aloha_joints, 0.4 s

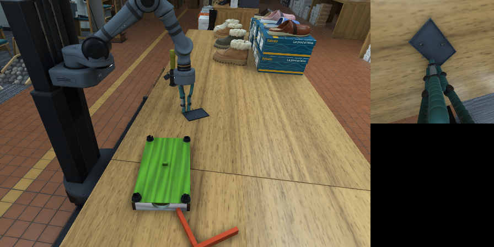R joints 27 -43 44 108 -22 31 -14, 569 -6 22, 6 -10 -99, 55 -83 11, 17. Torso joints 704. Base. Camera 695 -981 610, -10 82 -57, 99 14 2
[0.479, -0.743, 0.762, 1.889, -0.384, 0.541, -0.247, 0.13, 0.704, 0.000, 0.000, 0.000]

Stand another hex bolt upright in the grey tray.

[0.494, -0.676, 0.790, 1.800, -0.196, 0.640, -0.549, 0.13, 0.703, 0.000, 0.000, 0.000]
